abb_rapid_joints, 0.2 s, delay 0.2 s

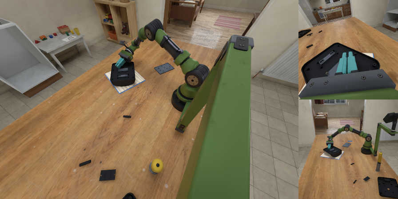R joints 13 62 -16 69 -64 -117 -96, 528 -1 87, 13 93 -35, 99 -13 0, 6. Camera 16 436 537, 29 -51 -81, -87 -49 0
MoveAbsJ [13.0,62.3,-16.2,68.9,-63.8,-116.9,-95.6], vmax, fine, tool0;
g_MoveTo 6.0;

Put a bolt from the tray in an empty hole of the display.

MoveAbsJ [13.0,62.7,-16.2,68.6,-63.8,-116.8,-95.8], vmax, fine, tool0;
g_MoveTo 0.0;
